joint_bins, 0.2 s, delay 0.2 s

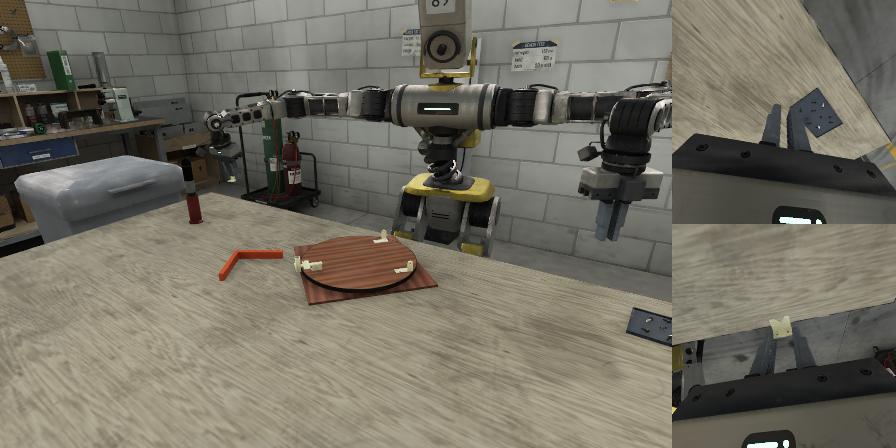R joints 105 89 -114 55 -93 97 150, 242 -697 118, -27 1 -96, -8 -100 1, 24. L joints 101 72 -99 91 -87 91 -135, 439 428 171, 1 0 -100, -45 89 -1, 10. Torso joints 359. Base. Camera 1275 342 481, -80 -48 -37, -50 87 -4

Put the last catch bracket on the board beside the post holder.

128 128 128 128 128 128 128 32 128 128 128 128 128 128 128 23 128 128 128 128
